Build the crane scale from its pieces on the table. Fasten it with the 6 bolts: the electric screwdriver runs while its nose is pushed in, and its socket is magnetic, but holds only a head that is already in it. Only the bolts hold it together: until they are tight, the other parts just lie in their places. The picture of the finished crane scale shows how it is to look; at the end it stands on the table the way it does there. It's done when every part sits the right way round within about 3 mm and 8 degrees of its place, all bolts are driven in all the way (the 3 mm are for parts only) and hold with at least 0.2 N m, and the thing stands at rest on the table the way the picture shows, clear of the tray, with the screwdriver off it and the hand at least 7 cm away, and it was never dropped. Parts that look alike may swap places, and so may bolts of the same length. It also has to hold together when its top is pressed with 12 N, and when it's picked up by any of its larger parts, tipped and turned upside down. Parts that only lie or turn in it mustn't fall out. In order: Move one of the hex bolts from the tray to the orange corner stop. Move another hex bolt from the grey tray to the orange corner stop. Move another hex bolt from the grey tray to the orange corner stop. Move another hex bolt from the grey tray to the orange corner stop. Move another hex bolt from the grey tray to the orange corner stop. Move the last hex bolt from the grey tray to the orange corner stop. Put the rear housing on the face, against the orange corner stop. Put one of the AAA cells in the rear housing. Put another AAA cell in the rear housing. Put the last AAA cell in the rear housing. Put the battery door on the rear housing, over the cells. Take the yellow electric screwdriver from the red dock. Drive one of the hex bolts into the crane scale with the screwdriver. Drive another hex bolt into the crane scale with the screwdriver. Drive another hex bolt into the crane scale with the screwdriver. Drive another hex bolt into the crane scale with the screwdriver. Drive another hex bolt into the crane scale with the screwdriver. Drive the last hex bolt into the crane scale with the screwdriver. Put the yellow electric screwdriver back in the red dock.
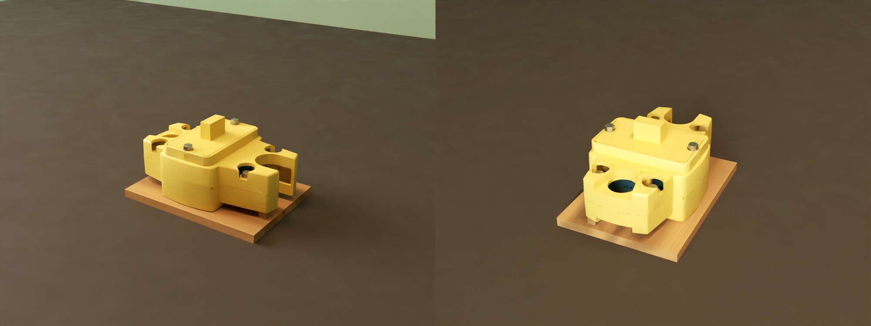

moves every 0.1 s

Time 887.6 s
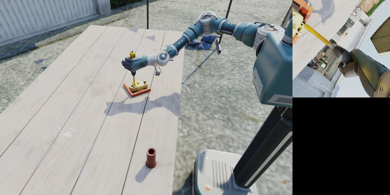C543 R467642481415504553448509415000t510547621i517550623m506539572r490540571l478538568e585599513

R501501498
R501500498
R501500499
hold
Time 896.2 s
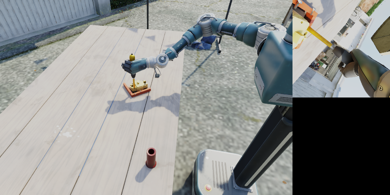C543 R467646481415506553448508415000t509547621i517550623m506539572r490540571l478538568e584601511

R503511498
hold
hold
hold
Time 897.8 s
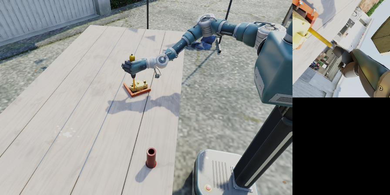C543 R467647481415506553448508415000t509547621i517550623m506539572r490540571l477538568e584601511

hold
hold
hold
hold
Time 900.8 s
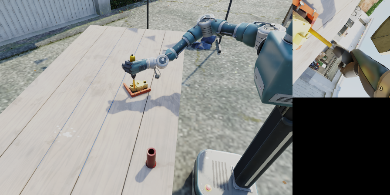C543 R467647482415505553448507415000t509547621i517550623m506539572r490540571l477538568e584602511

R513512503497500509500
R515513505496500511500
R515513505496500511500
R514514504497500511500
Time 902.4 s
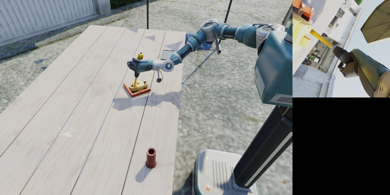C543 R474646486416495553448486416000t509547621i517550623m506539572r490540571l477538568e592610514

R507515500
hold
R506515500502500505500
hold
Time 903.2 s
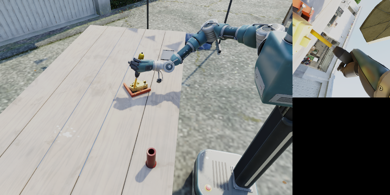C543 R475646486416494554448484416000t509550619i519538617m506539572r490540571l477538568e592610514

Rt509522489
R505515499502499504500i502489493
R506515499501499504500t509521489
R506515499501500505500
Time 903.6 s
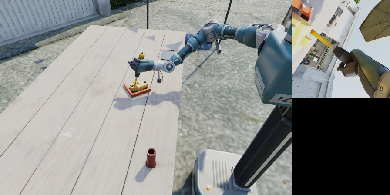C543 R476646487416494553448483416000t509551619i519538618m506539572r490540571l477538568e592611514

R506515500
hold
R505515499502499504500
R505515500
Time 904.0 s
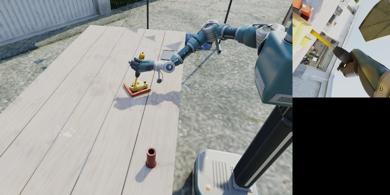C543 R476646487416493553448482416000t509551619i519538618m506539572r490540571l477538569e593611514

hold
R505515500501500504500
hold
R504515499
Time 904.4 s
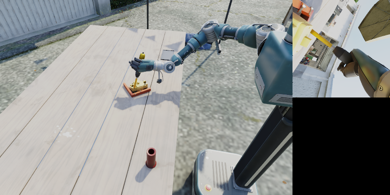C543 R476646487416493554448481417000t509551619i519538618m506539572r490540571l477538569e593611514

hold
hold
R504515499502500504500
R505516500502500505500
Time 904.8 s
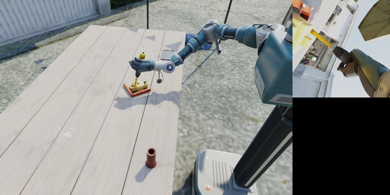C543 R476646487416492554449480417000t509551619i519538618m506539572r490540571l477538569e593611514

R506516500
R505516500501500505500
R505516500
hold
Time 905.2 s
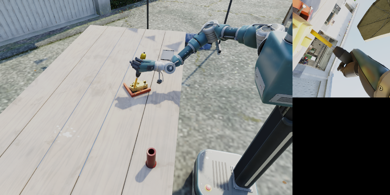C543 R477646488416491554449478417000t509551619i519538618m506539572r490540571l477538569e593612514

R505516499502500504500
hold
hold
hold
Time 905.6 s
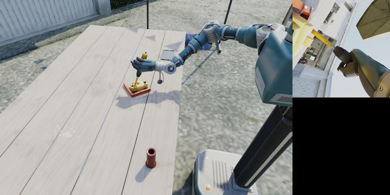C543 R478647488416490554450476417000t509551619i519538618m506539572r490540571l477538568e594612514

R500514496
R500514496503500502500
hold
R500515497
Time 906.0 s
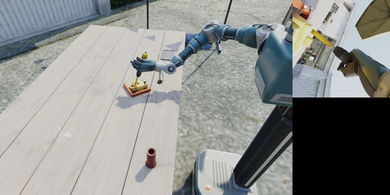C543 R478647488416490553451475417000t509551619i519538618m506539572r490540571l477538568e594612514

hold
R500515496
R500514496
R500511496
R501507496
R501504496e497501499
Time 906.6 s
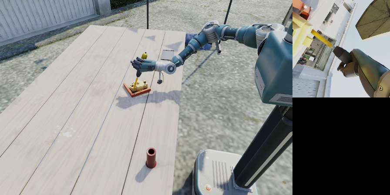C543 R478646488416490553451476416000t509551619i519538618m506539572r490540571l477538568e594612514

R501502497
R502499497
R503496497
R503495498502501501500
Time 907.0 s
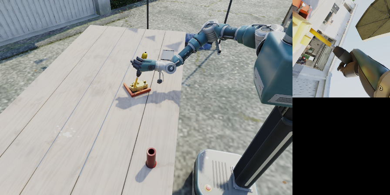C543 R478645488416489553450477416000t509551619i519538618m506539572r490540571l477538569e594611515

R502494498502501500500
R501492498502500499500
R500491498502500498500
R500493498
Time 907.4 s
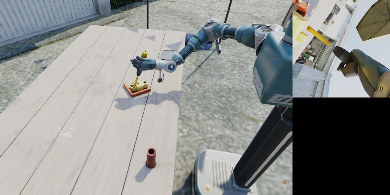C543 R478643487416488553450480416000t510551619i519538618m506539572r490540571l477538569e595610516

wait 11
R501499499
hold
hold
hold
hold
hold
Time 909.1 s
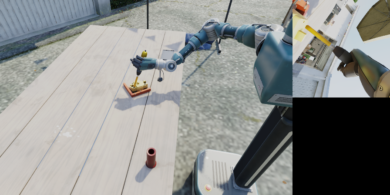C543 R478642488416488553450480416000t510551619i519538618m506539572r490540571l477538569e595609516

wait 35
R501497498500500499500
R501494497
R500489494501500496500
R499484489503500492500
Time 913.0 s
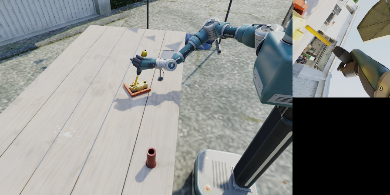C543 R478641487416489553449482416000t510551619i519538618m506539572r490540571l477538569e596608516

R498484483506500488500
R498491479508500485500e492479500
R498502478508500484500
R497510481507500485500
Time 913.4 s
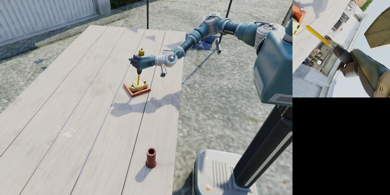C543 R477638480415499553447500415000t510551619i519538618m506539572r490540571l477538569e593601517

R498515486504500488500
R498512492502500493500
R500507496
R501503498
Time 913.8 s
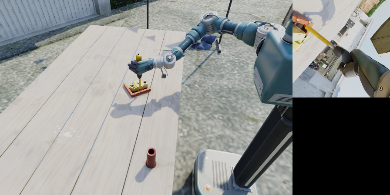C543 R476644476415506553448509415000t510551619i519538618m506539572r490540571l477538569e589600515

hold
hold
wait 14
R501500499
R501502499500500499500
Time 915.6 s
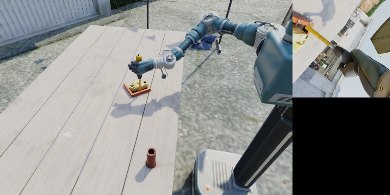C543 R476644476415506553448509415000t510551619i519538618m506539572r490540571l477538569e589600515

R501505498
R502506498
R502506499
R502503499
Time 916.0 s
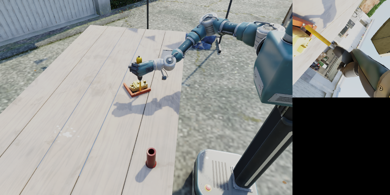C543 R476647476415506553448510415000t510551619i519538618m506539572r490540571l477538569e589602514

R501501499
R501499498500500499500
R501499499
hold
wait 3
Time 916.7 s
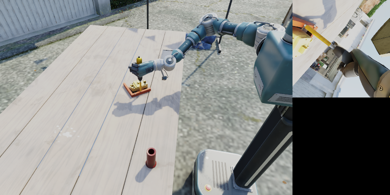C543 R477647476415507553448510415000t510551619i519538618m506539572r490540571l477538569e589602514

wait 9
R500499499
R499499499
hold
R500498498
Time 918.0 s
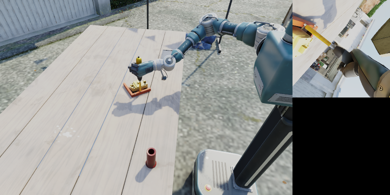C543 R476647476415507553448510415000t510551619i519538618m506539572r490540571l477538569e589602514

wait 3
R501499499
R501500499
R501502499
R501503499
R500503498
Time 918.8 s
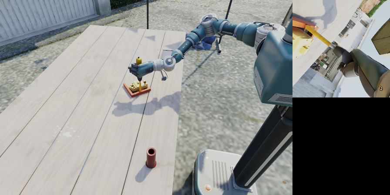C543 R476648476415507553448510415000t510551619i519538618m506539572r490540571l477538569e589602514

hold
R501499499500500500500
hold
hold
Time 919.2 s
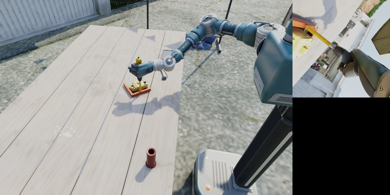C543 R476648476415507553448510415000t510551619i519538618m506539572r490540571l477538569e589602514

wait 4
R501500498
R502500497
R503500496
R503500495
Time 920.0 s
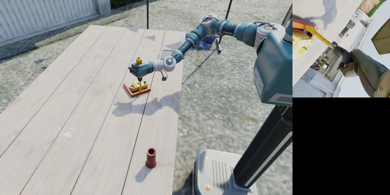C543 R477648475415507553448510415000t510551619i519538618m506539572r490540571l477538569e589603514

R502500496
R502501496
hold
hold
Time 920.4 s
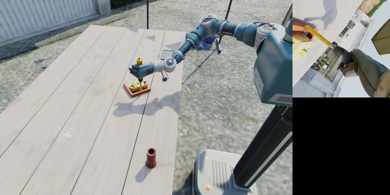C543 R477649475415507553448510415000t510551619i519538618m506539572r490540571l477538569e589603514

hold
hold
hold
R500497499
R500494499
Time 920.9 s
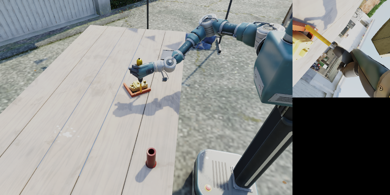C543 R477649475415507553448510415000t510551619i519538618m506539572r490540571l477538569e589603514

R500490499
R501486499
R501487499
R501490499
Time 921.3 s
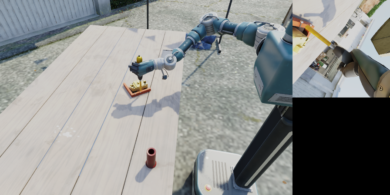C543 R477645475415506553448510415000t510551619i519538618m506539572r490540571l477538569e589601514

R501495499
hold
R501498499
hold
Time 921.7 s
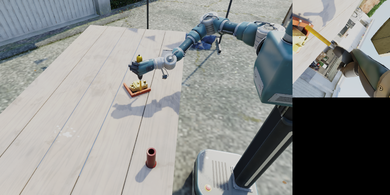C543 R477644475415506553448510415000t510551619i519538618m506539572r490540571l477538569e589601515

hold
hold
hold
hold
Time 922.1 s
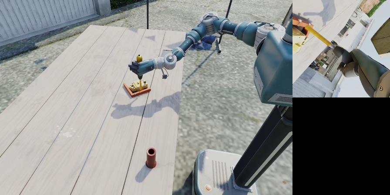C543 R477644475415506553448510415000t510551619i519538618m506539572r490540571l477538569e589601515

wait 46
R501497499
R501494499
R500488497501500499500
R500483494503498499500
